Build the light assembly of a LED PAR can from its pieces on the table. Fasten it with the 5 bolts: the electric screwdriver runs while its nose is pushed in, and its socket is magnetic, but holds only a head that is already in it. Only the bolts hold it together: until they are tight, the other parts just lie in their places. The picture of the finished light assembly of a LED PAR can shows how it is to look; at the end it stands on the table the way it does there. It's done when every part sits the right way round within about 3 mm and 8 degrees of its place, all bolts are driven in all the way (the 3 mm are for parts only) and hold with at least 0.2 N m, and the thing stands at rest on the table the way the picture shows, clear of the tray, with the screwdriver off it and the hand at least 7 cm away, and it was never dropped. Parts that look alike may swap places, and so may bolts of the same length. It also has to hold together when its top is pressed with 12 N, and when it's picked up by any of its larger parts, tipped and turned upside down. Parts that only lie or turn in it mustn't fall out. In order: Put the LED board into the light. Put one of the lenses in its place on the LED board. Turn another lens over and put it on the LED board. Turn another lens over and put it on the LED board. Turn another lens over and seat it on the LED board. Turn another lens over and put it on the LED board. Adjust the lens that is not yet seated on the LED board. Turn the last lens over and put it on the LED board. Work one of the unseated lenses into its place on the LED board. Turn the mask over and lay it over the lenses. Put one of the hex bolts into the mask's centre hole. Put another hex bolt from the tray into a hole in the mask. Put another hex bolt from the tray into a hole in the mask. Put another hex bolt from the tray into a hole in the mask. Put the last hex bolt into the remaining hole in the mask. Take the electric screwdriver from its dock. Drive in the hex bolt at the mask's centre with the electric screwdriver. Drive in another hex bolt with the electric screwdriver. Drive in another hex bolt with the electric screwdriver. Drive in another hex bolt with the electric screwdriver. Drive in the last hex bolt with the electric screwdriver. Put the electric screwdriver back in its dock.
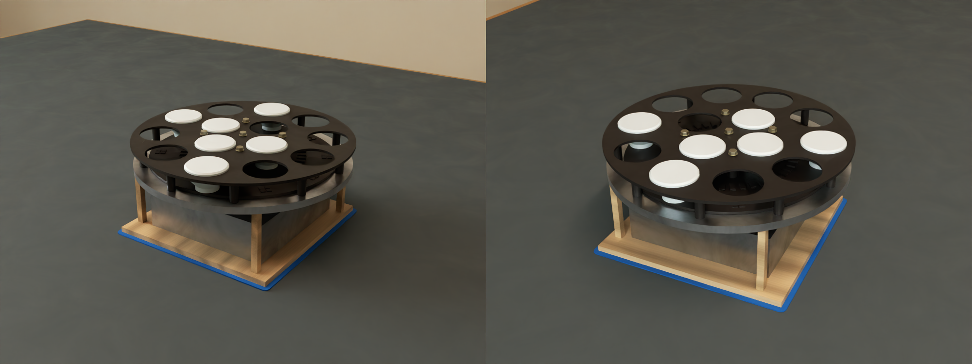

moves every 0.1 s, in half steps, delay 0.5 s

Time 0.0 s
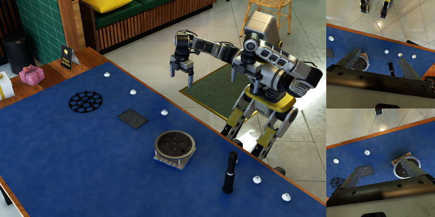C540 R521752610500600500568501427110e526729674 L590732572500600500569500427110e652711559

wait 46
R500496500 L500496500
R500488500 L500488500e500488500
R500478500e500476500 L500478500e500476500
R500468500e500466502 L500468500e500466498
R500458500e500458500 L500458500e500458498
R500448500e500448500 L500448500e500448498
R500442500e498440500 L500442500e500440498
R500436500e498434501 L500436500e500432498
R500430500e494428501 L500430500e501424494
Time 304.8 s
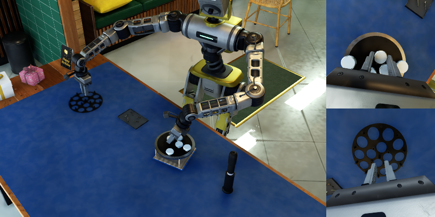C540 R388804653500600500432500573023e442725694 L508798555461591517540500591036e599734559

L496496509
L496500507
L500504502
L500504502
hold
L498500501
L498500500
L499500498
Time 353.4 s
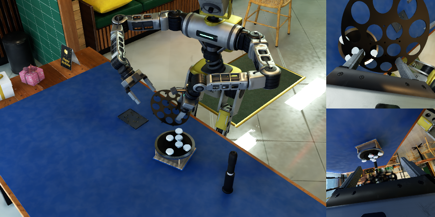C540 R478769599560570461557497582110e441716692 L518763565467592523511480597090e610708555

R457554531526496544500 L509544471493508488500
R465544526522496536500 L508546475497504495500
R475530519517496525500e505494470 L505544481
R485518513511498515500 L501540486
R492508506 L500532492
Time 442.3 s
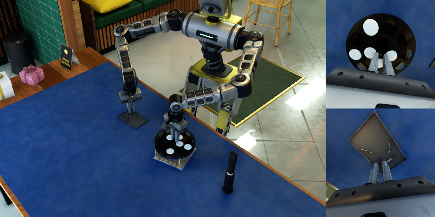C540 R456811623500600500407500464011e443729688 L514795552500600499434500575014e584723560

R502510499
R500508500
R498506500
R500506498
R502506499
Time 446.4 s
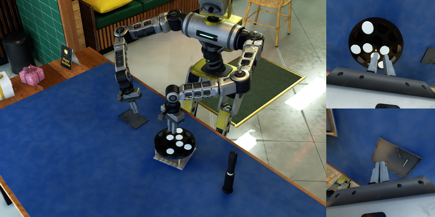C540 R464802610531594487407532514001e444731687 L510783554500600499434500575016e582718560

R526480461514538460500 L470476520
R526480461516536459500 L473478518
R526482461518534459500 L473478516
R526480461520532460500 L473478516
R526480461523530458500 L475482519
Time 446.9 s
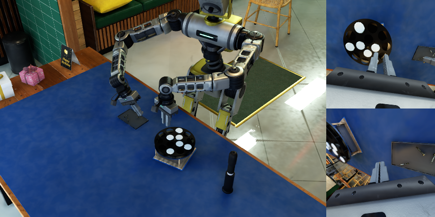C540 R471798600554581477435557550001e445735682 L502776560500600499433500575016e575715563

R525480459523528456500 L477486517
R523480458526526455500 L482492516
R520480460526524455500 L485496513
R520480462527520455500 L487500509
R521480464527518455500 L490502508
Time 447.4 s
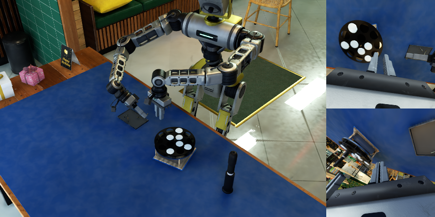C540 R478792589572562469479562575001e448739676 L495770564500600499433500575016e568712566

R522478462530516454500 L492504506
R522478462530514454500 L493506504
R519478465527510457500 L495508503
R513480470526506463500 L498510501
R510486478519504472500 L500510502
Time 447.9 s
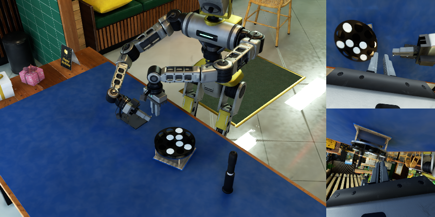C540 R484787578585537463520542589001e454745666 L491769568500600499433500575016e563711570

R508492485513502481500 L500508500
R503498495507502489500 L500506498
L500504498
hold
R500500500
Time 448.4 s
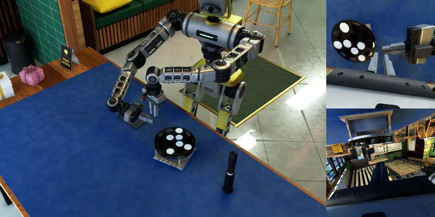C540 R489781569591512461539506592001e463748654 L489770569500600499433500575016e562712571

hold
hold
hold
hold
hold
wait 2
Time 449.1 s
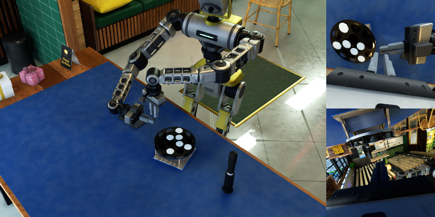C540 R489781568591508460540500592001e465748651 L490772569500600499433500575016e562712571

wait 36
L500500500500500500497
L500502500500500500507
L500506500
L500512500
L500516500
L500516502
L500516502
L500516502
L500512500
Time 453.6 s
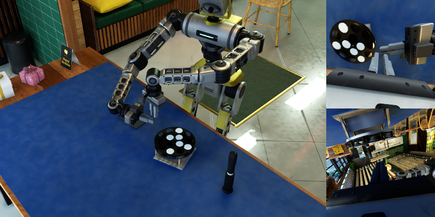C540 R489781568591508460540500592001e465748651 L490772569500600499433500575013e562713571

L500506500
hold
L500500500500500500487
hold
hold
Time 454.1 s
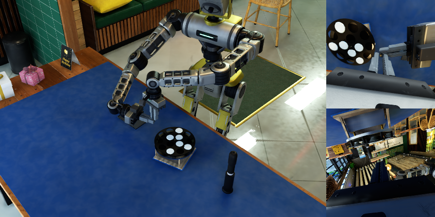C540 R489781568591508460540500592001e465748651 L489777569500600499433500575013e562715571

hold
hold
hold
hold
hold
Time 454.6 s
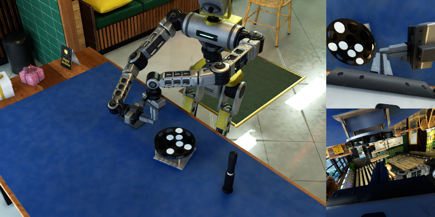C540 R489781568591508460540500592001e465748651 L489777569500600499433500575006e561715571

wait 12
R500500500500500500514
hold
hold
hold
hold
R496500501
R491500504
R486498507 L501500496
R480498507500500502500 L506502491
R475500510499500506500 L519506480
R473504516495498511500 L535510467
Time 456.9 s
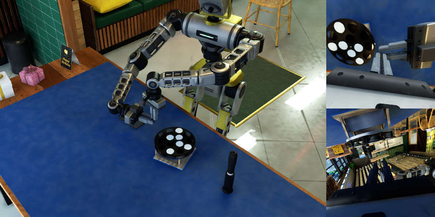C540 R489781568591508460540500592015e465748651 L489777569500600499433500575006e561715571

R476508521489498520500 L546516454
R479512526485496529500 L550520446
R478518532482492539500 L547522450
R477520534478490546500 L541522461
R478520532478488548500 L529526474
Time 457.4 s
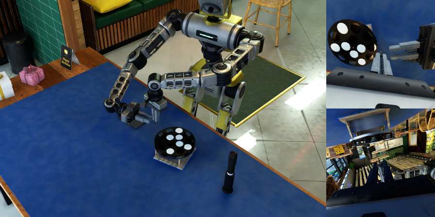C540 R484781570591510460540502592015e464747651 L492778566500600499434500575006e563715570

R478520532478484548510 L516528483
R478518532478482548500 L508526492
R477516534480480547500 L503522497
R475516533482476547500e476468529 L500514498
R475518533484474548500 L499508498
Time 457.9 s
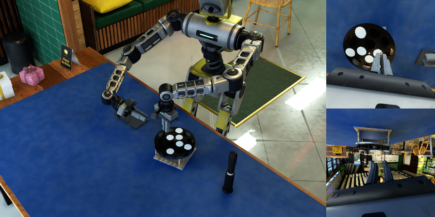C540 R478785578586533462529529591015e456744661 L504783554500600499433500575006e575718563

R475516533485472546500 L499504498
R475516535487470544500
R473518535488468542500
R473518535490466543500
R473516533494464542500
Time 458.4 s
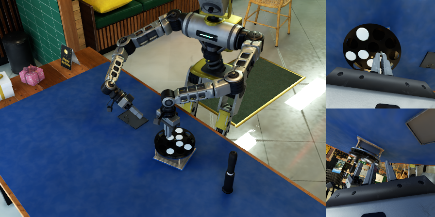C540 R472789587572562469493551586025e449738671 L506789552500600499434500575006e576721563

R472514532496464540500
R473516535498462541500
R473514536499462539500
R473512536501460537500
R473512536504460536500
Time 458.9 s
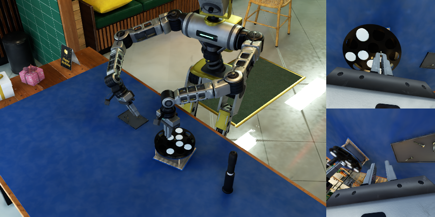C540 R465794596549584478449548571025e445731677 L506789552500600499434500575006e576721563

R473514536506460534500
R473514536509462531500
R475518535508470525500
R478522532506478518500
R481528528504488509500
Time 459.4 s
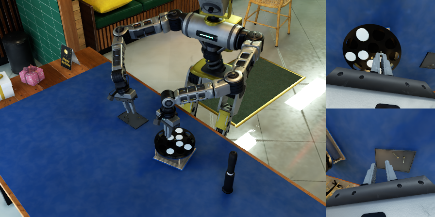C540 R458798605522597490414524545025e443727680 L506789552500600499434500575006e576721563

R484534525
R487536518
R492534508500500500500
R497524503
R501514502
